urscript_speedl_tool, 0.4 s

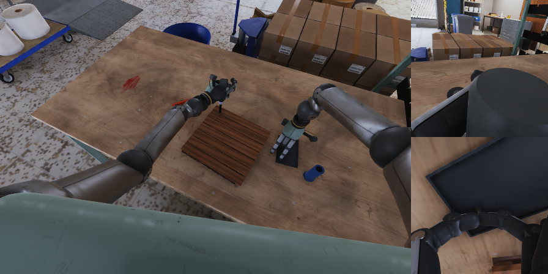R 379 761 434, -1 100 -1, -61 -2 -79, 0, tips 0 -9 128, 23 93 138, 0 5 130, -23 87 140. L 124 576 649, 74 -3 67, 67 -3 -74, 0, tips 0 -1 138, 23 31 53, 0 17 77, -23 34 48. Base. Camera 769, 0 86 52, 100 0 0

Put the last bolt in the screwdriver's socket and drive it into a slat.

speedl(in_tool([-0.015, 0.016, -0.108, 0.01, -0.18, 0.41]), a=5) # right
rq_move(255) # right
set_thumb([0.000, 0.000, 0.000]) # right
set_index([0.000, 0.000, 0.000]) # right
set_middle([0.000, 0.000, 0.000]) # right
set_ring([0.000, -0.017, 0.007]) # right
speedl(in_tool([0.057, 0.000, 0.003, 0.00, 0.00, 0.00]), a=5) # left
rq_move(255) # left
set_thumb([0.000, 0.029, 0.013]) # left
set_index([0.000, 0.000, 0.000]) # left
set_middle([0.000, 0.000, 0.000]) # left
set_ring([0.000, 0.000, 0.000]) # left
set_base([0.000, 0.000, 0.000])
